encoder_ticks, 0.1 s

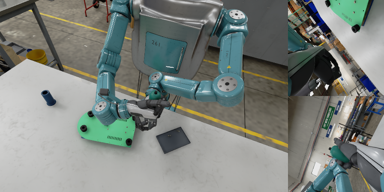R joints 59 -4 -37 51 135 -80 19, 460 100 1140, -80 43 42, 48 88 -1, 0, tips 64 97 78, 21 30 75, 5 29 61. L joints 82 14 -117 111 -9 -103 30, 512 76 946, 75 64 -20, -64 77 5, 0, tips 18 -38 106, 19 -51 108, 7 -44 70. Torso joints 310. Base. Camera 790 129 1490, -61 -19 -77, -38 92 7
2714,2008,1628,2630,3585,1141,2267,0,64,97,78,21,30,75,5,29,61,2981,2202,722,3315,1951,876,2385,0,18,-38,106,19,-51,108,7,-44,70,310,0,0,2048

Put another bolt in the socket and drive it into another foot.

2715,2009,1628,2632,3583,1142,2267,0,64,96,80,22,33,65,6,34,57,2981,2199,724,3313,1952,875,2383,0,18,-40,105,20,-50,107,7,-43,71,310,0,0,2048
